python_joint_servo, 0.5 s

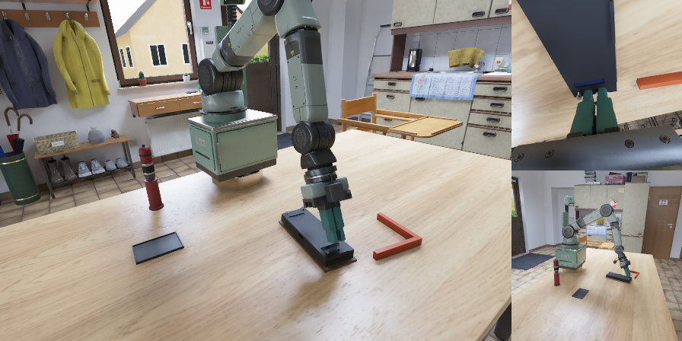R joints -3 55 -7 109 1 -9 12, 541 -69 820, 42 -10 -90, 22 98 0, 8. Camera 888 -490 1195, -78 50 -37, 56 82 -6
arm.servo_j([-0.059, 0.957, -0.123, 1.902, 0.015, -0.152, 0.217])
arm.gripper.move(0.008)

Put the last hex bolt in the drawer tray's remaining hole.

arm.servo_j([-0.064, 0.968, -0.125, 1.898, 0.019, -0.158, 0.219])
arm.gripper.move(0.000)
